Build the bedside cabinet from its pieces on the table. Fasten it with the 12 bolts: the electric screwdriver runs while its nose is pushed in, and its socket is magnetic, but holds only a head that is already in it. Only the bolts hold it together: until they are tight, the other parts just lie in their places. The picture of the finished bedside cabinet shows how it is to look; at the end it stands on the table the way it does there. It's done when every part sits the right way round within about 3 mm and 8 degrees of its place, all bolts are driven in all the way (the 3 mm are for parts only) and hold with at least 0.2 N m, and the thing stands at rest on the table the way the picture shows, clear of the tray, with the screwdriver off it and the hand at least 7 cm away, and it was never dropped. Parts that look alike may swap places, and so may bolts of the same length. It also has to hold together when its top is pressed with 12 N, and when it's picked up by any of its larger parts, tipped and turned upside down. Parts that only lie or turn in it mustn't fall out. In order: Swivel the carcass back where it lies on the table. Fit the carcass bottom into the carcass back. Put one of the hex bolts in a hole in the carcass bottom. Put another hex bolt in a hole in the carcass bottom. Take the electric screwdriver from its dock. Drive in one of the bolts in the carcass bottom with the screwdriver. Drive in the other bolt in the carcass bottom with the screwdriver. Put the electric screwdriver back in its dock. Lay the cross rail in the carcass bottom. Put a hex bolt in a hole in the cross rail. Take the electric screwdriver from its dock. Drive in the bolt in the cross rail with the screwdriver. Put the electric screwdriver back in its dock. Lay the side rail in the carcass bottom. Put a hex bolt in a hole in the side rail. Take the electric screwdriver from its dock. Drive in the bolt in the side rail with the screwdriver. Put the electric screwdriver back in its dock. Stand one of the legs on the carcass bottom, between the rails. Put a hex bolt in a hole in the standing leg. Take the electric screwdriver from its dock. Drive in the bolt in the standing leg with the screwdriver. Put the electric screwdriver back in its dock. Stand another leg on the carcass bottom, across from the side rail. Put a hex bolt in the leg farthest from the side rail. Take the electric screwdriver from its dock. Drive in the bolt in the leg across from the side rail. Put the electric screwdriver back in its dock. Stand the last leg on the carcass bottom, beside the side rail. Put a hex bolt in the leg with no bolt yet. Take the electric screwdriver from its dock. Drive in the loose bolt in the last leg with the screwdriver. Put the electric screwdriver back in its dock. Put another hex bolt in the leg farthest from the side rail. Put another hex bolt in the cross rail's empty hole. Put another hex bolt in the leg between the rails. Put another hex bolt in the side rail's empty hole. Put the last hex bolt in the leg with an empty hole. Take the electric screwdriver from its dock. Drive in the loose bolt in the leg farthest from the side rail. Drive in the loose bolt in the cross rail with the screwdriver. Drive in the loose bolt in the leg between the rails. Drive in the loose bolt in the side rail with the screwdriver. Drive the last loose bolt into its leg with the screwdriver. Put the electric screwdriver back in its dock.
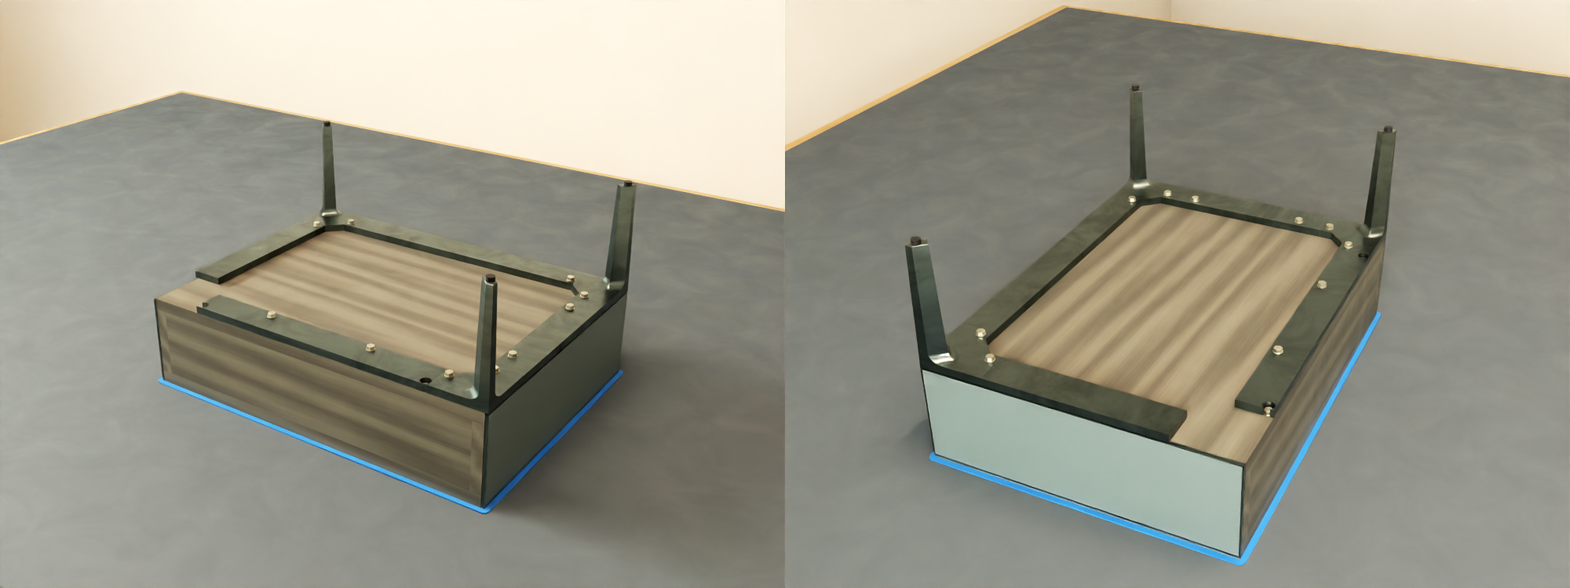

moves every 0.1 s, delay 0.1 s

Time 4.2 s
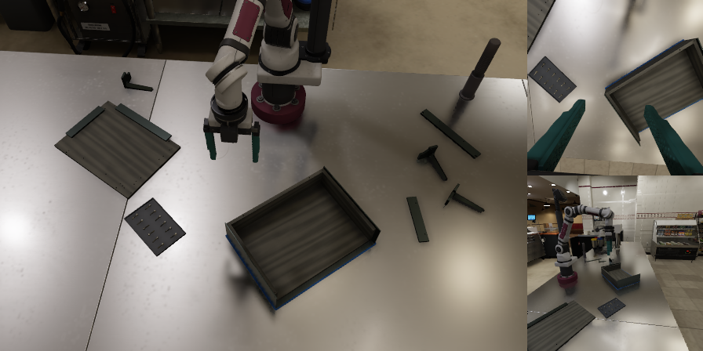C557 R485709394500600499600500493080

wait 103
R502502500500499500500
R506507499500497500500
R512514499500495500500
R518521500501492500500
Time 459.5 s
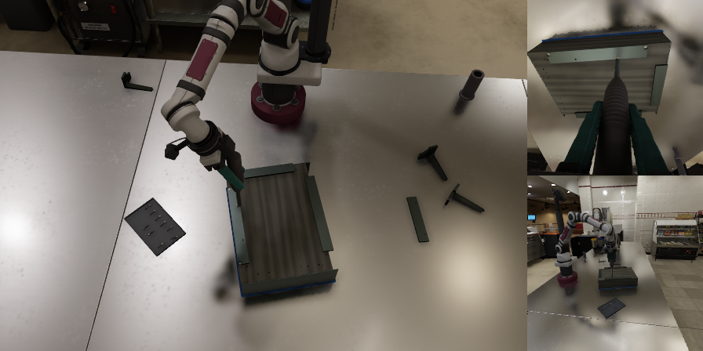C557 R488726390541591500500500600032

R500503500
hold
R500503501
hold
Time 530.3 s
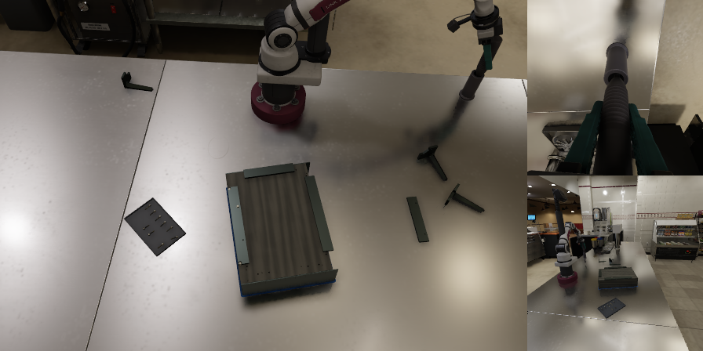C557 R666744505541590490524500597032

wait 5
R500508500500500500520
R501505500
R502501500
R503497500
hold
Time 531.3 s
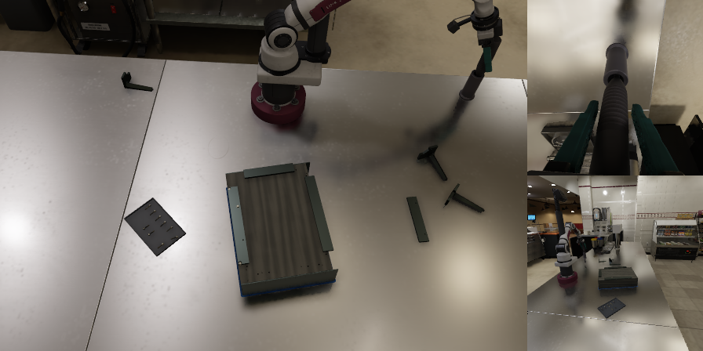C557 R666745505541590490524500597052

hold
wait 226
R500499500
R499497501
R497494501
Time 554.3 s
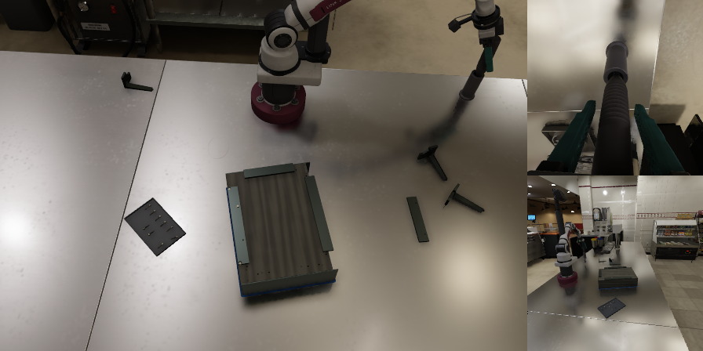C557 R666744505541590490524500597052

R495489501
R493483501
R491479500
R489476500
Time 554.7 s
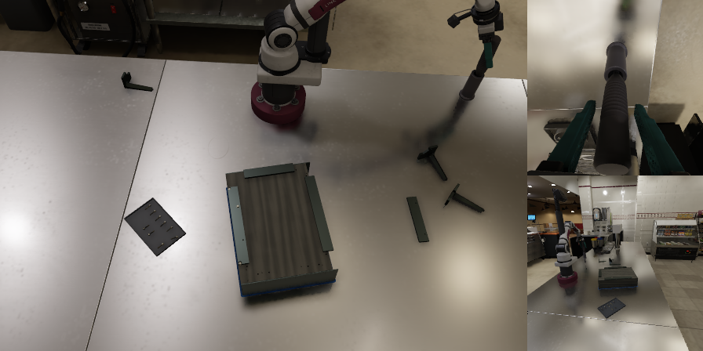C557 R664738505542590490524500597052

R488475502
R489474504
R491471502
R493468498500501501500
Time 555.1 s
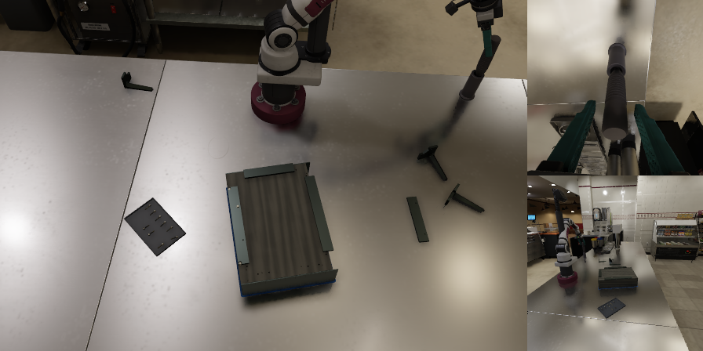C557 R659728506542590490524500597052

R496471489501503501500
R499477479501506502500
R500489467501509503500
R500500458502511504500
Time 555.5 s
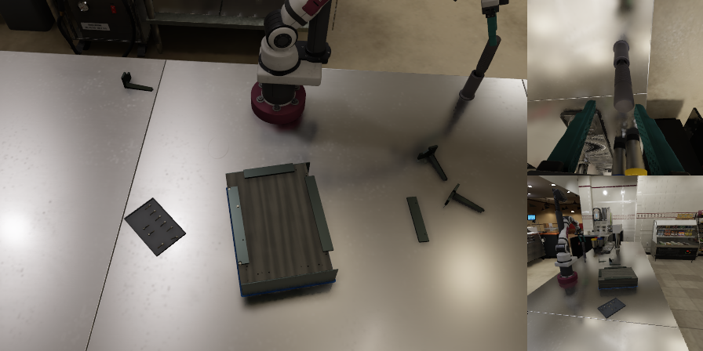C557 R658717502540591489528499596052

R498510452503513504500
R495515449502514504500
R493517449502514504500
R491517449502514504485
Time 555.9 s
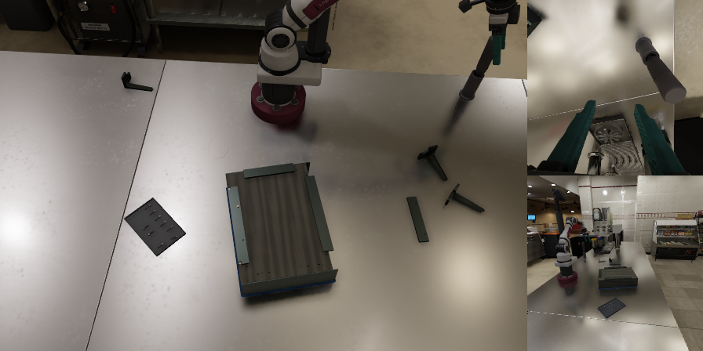C557 R657720483533594486545498589052

R489517450503514504500
R487518451503514504500
R485518452502514504500
R483518453502514504500
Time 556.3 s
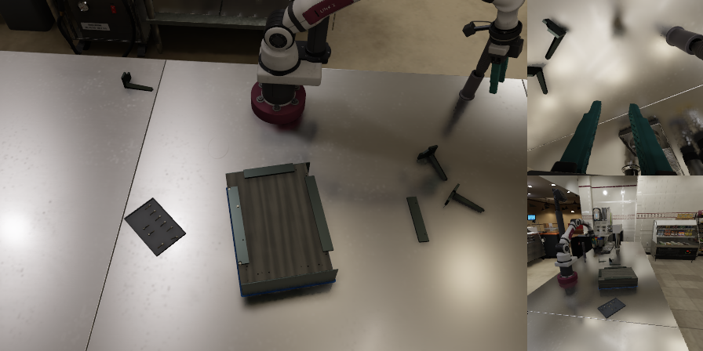C557 R651728459523596485564497577037

R481518453503514504500
R479518453503514503500
R477519454503514503500
R477519455503514503500
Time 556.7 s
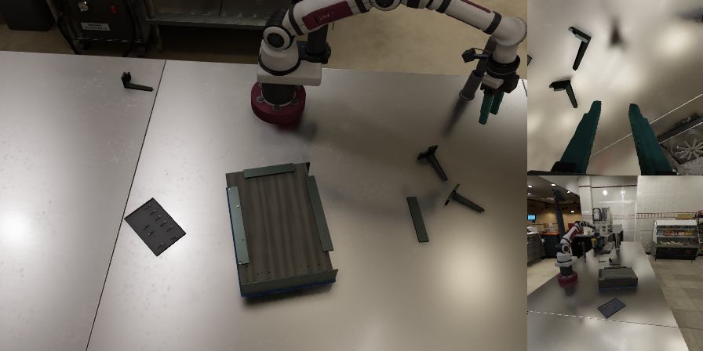C557 R643736440515598486578497563037

R474520456503514503500
R472521458503513503500
R470523461503513503500
R470524462503514503500
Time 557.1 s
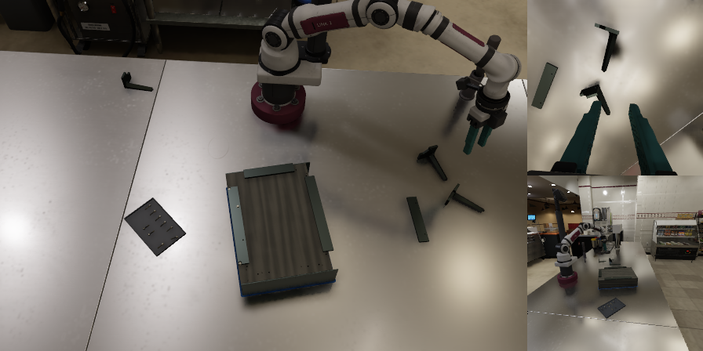C557 R632745422509599489589497546037

R469525464504514503500
R467526466504514503500
R466526467504513502500
R467525468503513502500
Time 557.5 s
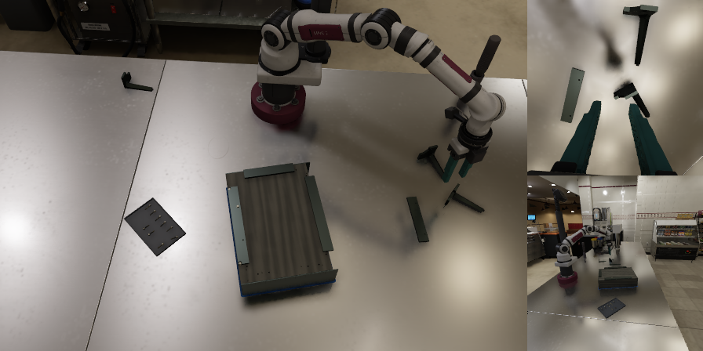C557 R618755407503600494596498527037

R469524472503512502500
R472522477502510502500
R479516484502507501500
R486511490501505501500
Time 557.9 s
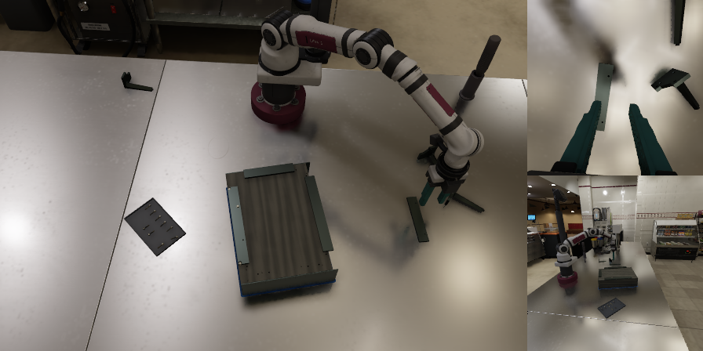C557 R607764397501600498599500513037

R493505495
hold
R500500500
hold
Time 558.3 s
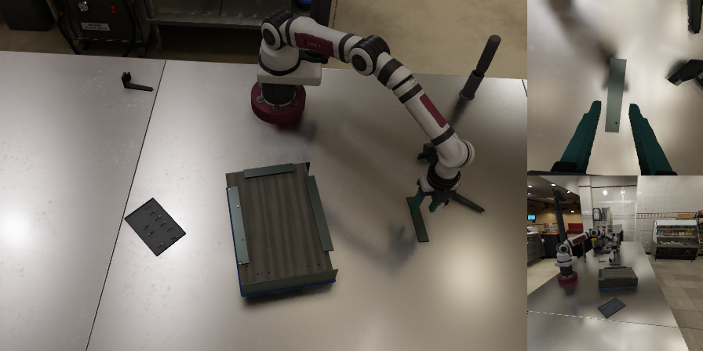C557 R603767394500600499600500508037

hold
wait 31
R500502500
R500506500
R501512499
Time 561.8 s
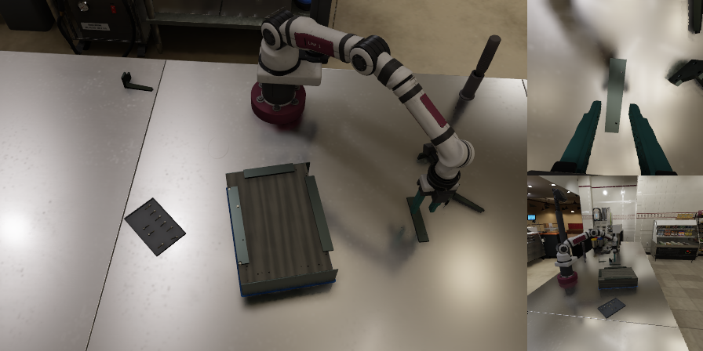C557 R603768394500600499600500508037

R501519499
R501522499
R500520499
R499514500
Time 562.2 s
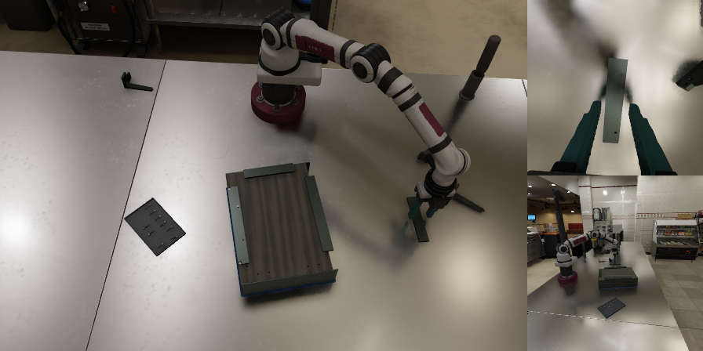C557 R604776394499600500600501508037

R499508499
hold
hold
R500500500500500500463
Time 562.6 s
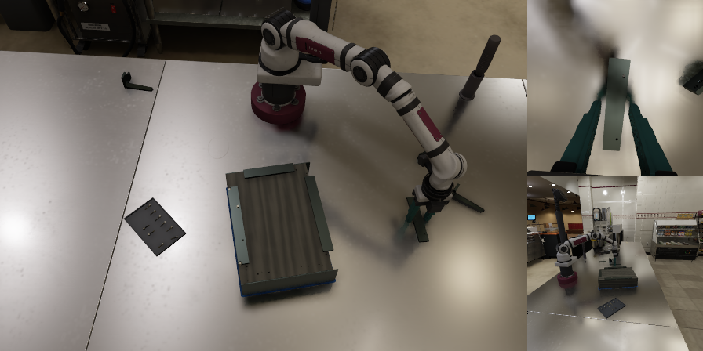C557 R603779394500600499600500508037

hold
hold
hold
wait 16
R500497500
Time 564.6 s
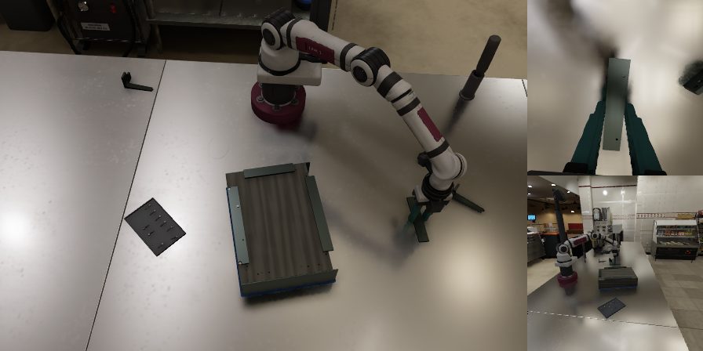C557 R603779394500600499600500508025

R500492500
R500486500
R499481498500499500500
R496477494500496500500
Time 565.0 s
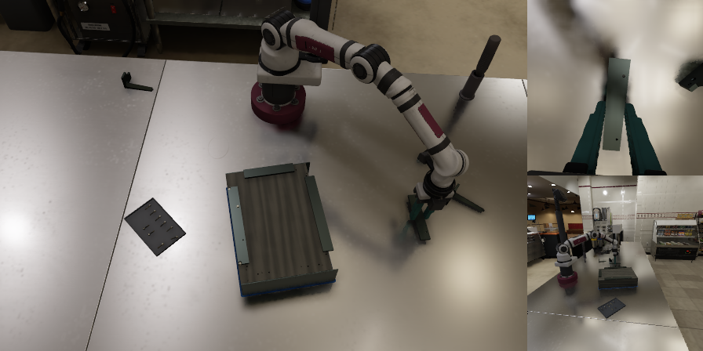C557 R603773393500600499600500509025

R491476489500493500500
R485477483500490500500
R480480480500487500500
R476483477499484500500
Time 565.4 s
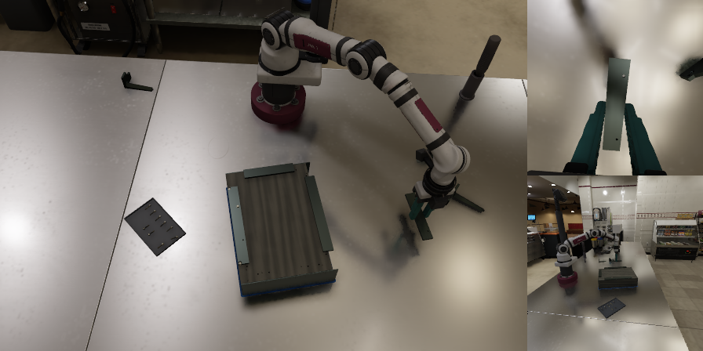C557 R599765388501600499598500520025

R474487475499482500500
R471488474499481500500
R469489475499481501500
R469489476499481501500
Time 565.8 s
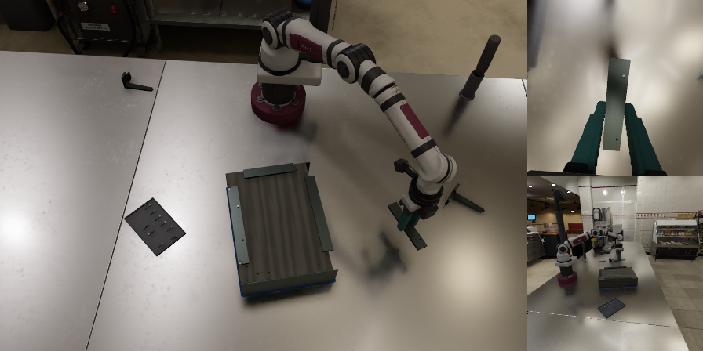C557 R587759378501600499589499545025

R470491477499482500500
R469492477499482500500
R467492478498481501500
R466493479498481501500
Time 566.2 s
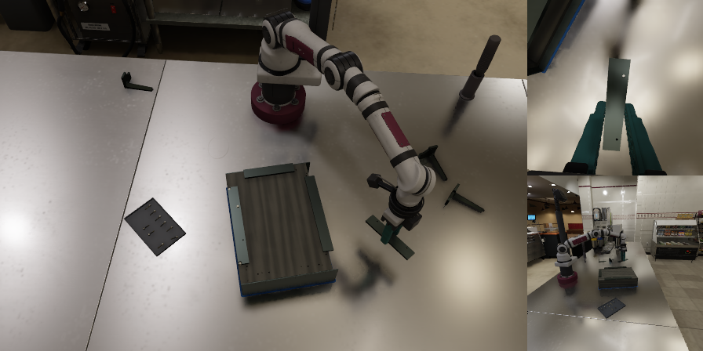C557 R573755367502600498572500570025

R465493480499481501500
R464493481499481501500
R463493483498481501500
R463493485498481501500
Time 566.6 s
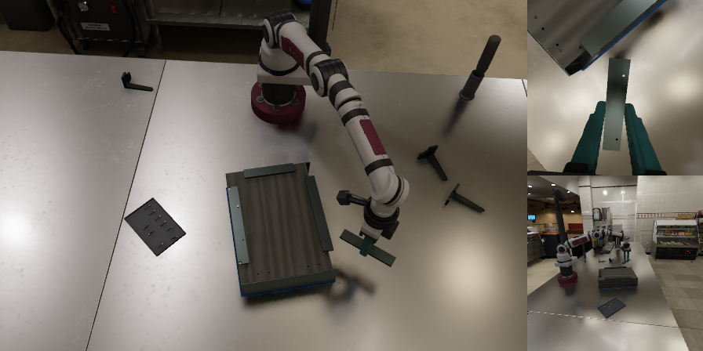C557 R558752359502600496550502587025

R462494486499482501500
R461496486499482501500
R461498487499481501500
R460499489498481501500
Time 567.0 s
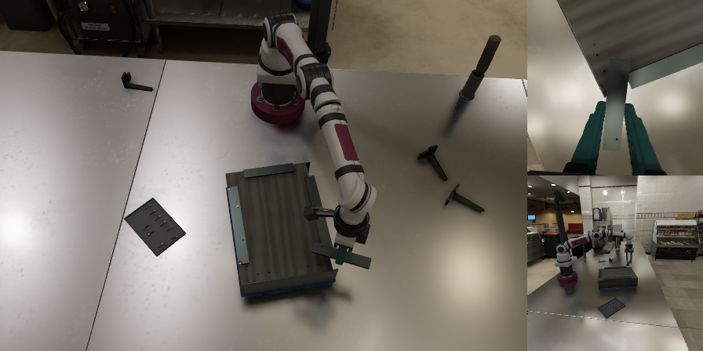C557 R542750353503600496525504597025

R460500489498481502500
R461501490499482502500
R463504491499482502500
R467507494499484501500
